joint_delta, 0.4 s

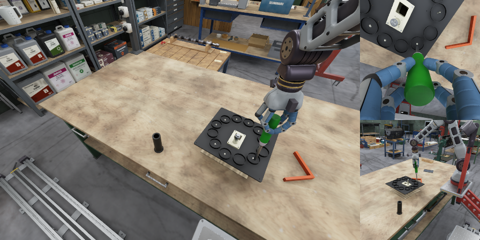R joints -19 21 115 -8 51 88, 681 124 287, -8 -14 -99, 45 -89 9, 11, tips 21 -14 144, 18 13 145, -18 4 141, -18 -5 142. Torso joints 475. Base. Head 30 48. Camera 247 229 684, 58 33 -74, 50 -87 0

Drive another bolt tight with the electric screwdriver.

R483462554471449545489t497526485i500461474m500471478r500530477 B500500500
